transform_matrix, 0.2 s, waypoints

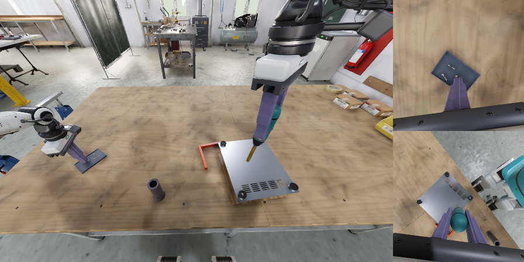R 383 -168 323, -9 -10 -99, -71 71 -1, 33. L 487 526 21, 0 2 -100, -98 -19 0, 0. Base. Head 0 45. Camera 151 0 548, 71 0 -71, 0 -100 0
right matrix: -0.699 -0.709 -0.092 0.383 -0.702 0.705 -0.100 -0.168 0.136 -0.005 -0.991 0.323; gripper: 0.033
left matrix: 0.195 -0.981 -0.001 0.487 -0.981 -0.195 0.020 0.526 -0.020 -0.003 -1.000 0.021; gripper: 0.000
base: 0.000 0.000 0.000
head: 0.000 0.787

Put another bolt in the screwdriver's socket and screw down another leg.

right matrix: -0.706 -0.702 -0.096 0.382 -0.694 0.713 -0.107 -0.167 0.143 -0.009 -0.990 0.324; gripper: 0.000
left matrix: 0.203 -0.979 0.001 0.487 -0.979 -0.203 0.020 0.527 -0.019 -0.005 -1.000 0.024; gripper: 0.014
